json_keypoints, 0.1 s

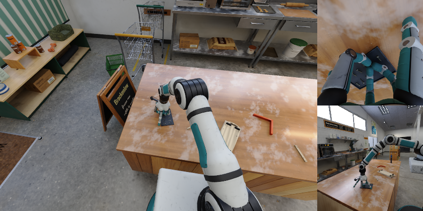R 641 265 11, -1 5 -100, 24 -97 -5, 5, tips 0 -10 131, 103 -33 138, 7 9 132, -7 9 132, -103 -33 137. Base. Camera 18 200 900, 61 9 -78, 15 -99 0
{"arm": {"points": [642.3, 258.7, 130.8, 637.9, 276.9, 11.6, 643.9, 252.3, 10.3], "thumb": [0.0, -9.7, 131.0], "index": [103.0, -33.2, 137.6], "middle": [7.3, 8.6, 131.6], "ring": [-6.9, 8.5, 131.6], "little": [-103.1, -33.3, 137.5]}, "base": [0.0, 0.0, 0.000]}

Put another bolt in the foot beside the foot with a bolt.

{"arm": {"points": [642.4, 258.5, 135.7, 638.3, 275.5, 16.4, 643.7, 253.3, 15.3], "thumb": [0.0, -9.3, 130.1], "index": [101.9, -32.7, 138.4], "middle": [6.2, 8.1, 131.0], "ring": [-5.8, 8.0, 131.1], "little": [-101.1, -32.6, 138.8]}, "base": [-0.1, 0.1, 0.000]}
